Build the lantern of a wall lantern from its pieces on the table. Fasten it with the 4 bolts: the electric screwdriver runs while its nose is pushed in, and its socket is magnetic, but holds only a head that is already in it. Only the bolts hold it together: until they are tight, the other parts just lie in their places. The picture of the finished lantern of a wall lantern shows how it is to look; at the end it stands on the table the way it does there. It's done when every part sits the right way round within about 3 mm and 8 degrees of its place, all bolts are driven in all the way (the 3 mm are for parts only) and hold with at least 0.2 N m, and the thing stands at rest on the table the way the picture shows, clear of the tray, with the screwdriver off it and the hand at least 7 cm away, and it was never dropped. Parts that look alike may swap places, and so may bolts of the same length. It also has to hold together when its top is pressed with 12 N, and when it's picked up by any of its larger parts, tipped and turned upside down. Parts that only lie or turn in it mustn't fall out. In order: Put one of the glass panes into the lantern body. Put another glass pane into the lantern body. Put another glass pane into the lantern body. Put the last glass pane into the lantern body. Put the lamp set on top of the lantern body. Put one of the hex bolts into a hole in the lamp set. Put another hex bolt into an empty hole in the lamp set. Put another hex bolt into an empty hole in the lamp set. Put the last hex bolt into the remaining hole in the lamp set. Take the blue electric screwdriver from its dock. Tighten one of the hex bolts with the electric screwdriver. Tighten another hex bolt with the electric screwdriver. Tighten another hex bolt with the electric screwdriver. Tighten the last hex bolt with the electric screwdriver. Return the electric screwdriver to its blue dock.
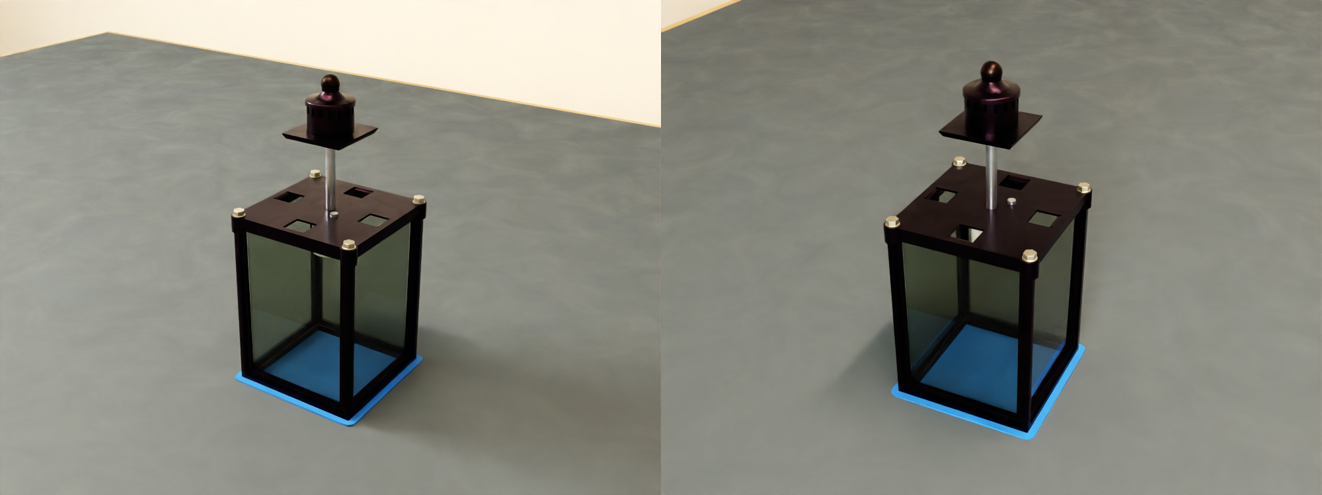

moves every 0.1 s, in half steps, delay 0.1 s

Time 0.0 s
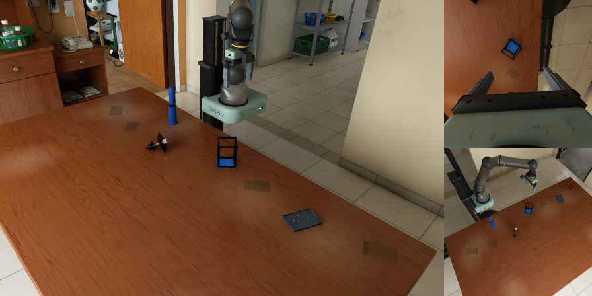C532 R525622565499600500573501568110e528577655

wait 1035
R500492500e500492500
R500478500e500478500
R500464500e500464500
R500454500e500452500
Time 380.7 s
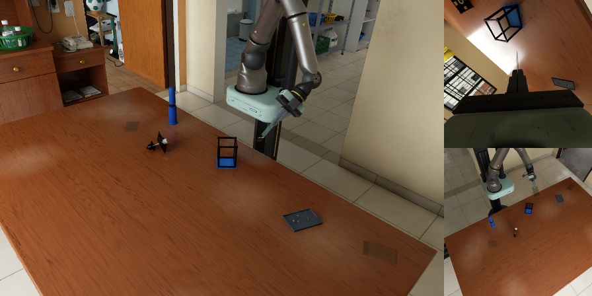C532 R558658554437567460577559478000e564544621

R453480502504522472500
R453486502503522474500
R453490500503522474500
R453490502505524475500
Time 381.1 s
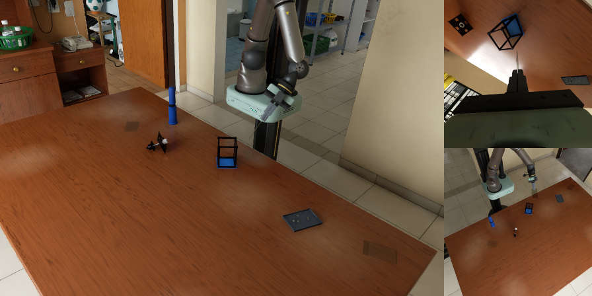C532 R546654555449582474584541464000e555540628

R455492501505524475500
R457494499505524477500
R459498502507526477500
R461500502507526477500
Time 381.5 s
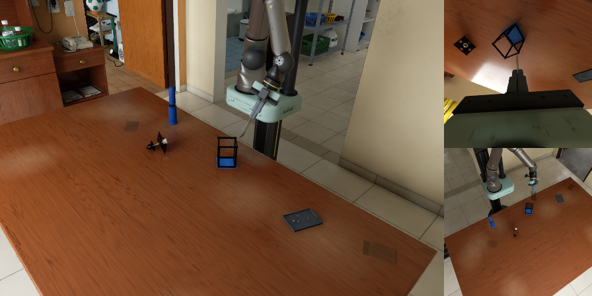C532 R537653555459590485582529451000e549539630

R459502502508526479500
R460504504508526479500
R463506502508528479500
R465506503510528482500
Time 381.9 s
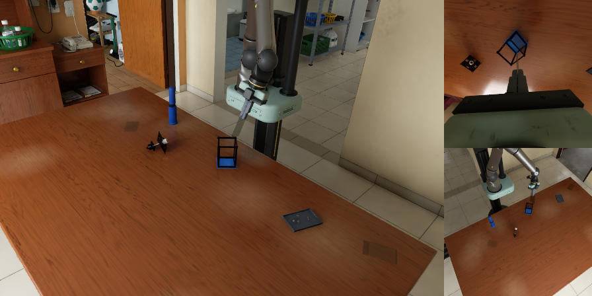C532 R528654555473596498575520436000e542540628

R467508501512526482500
R471508504514526482500
R473510504514528482500
R475510503513528484500
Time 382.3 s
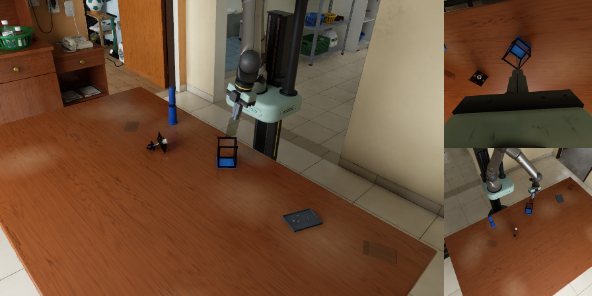C532 R521656556487599512562517424000e536543622

R477510501513526486500
R481510502513524488500
R487506503510518492500
hold
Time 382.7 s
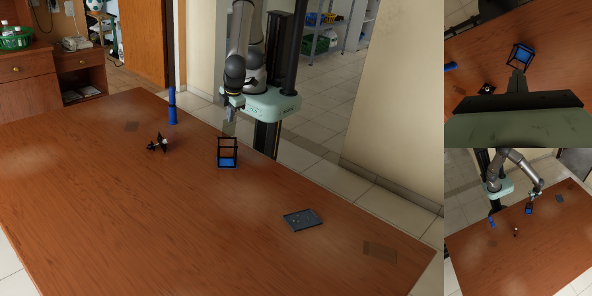C532 R517658556499598522550520415000e531547617

R500500502500502498500
hold
hold
hold
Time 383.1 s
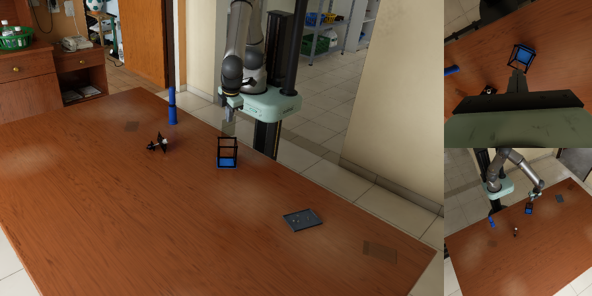C532 R517658556500598522549519415000e530547617

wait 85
R500502500
R500516502
R501532506502500500500
R500542510502504500500
R498544510500510502500
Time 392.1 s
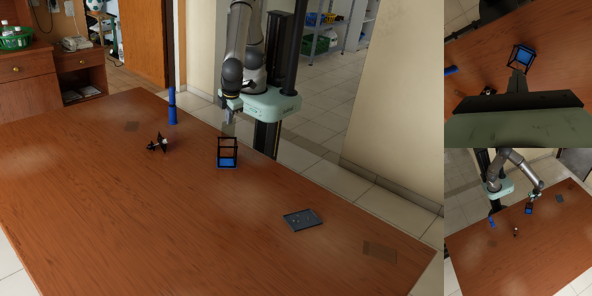C532 R517664558500597523548520415000e530549614

R498540510499520504500
R500538510501530506500
R500538510500534508500
R500538508498534508500
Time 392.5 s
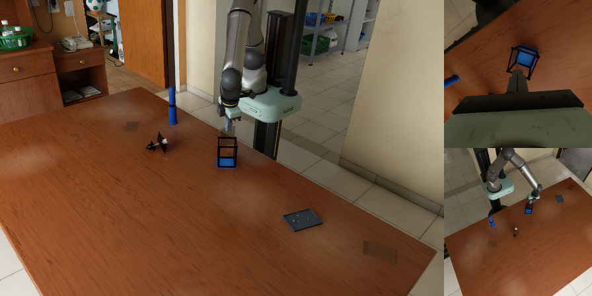C532 R517672560501597523532522408000e530552611

R500538508498534508500
R501538506500532508500
R501534506501524506500
R500528508500514502500
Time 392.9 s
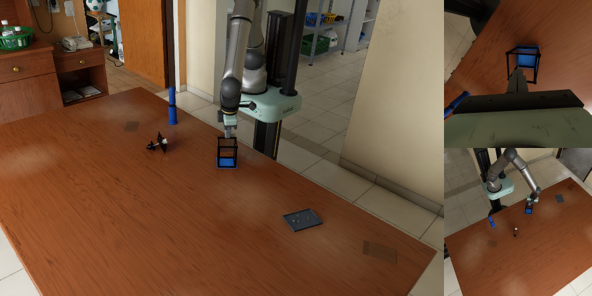C532 R516681562500597523505523403000e531555606

R500524508
R499522506500502500500
R500514502
hold
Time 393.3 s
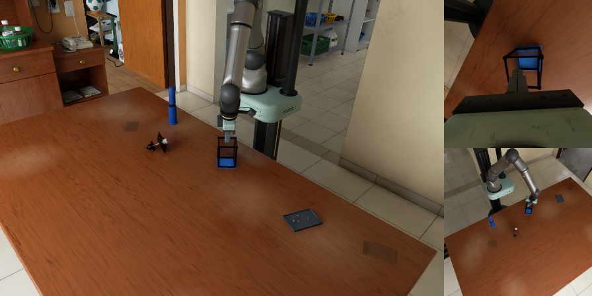C532 R516685563501597523502523403000e530557604

hold
hold
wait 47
R500502502
R500506500
